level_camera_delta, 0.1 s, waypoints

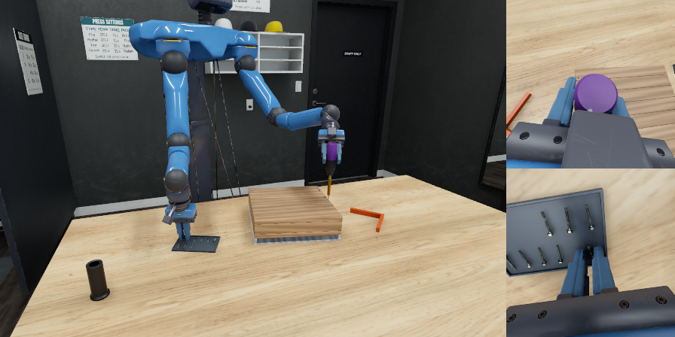R -247 540 942, 1 99 17, -100 0 4, 12. L 284 293 1050, -12 64 -76, -99 1 17, 41. Base. Camera 1317, 0 30 95, 100 1 0

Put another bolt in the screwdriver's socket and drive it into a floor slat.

R500501500 L499504500499501500490 B500500500
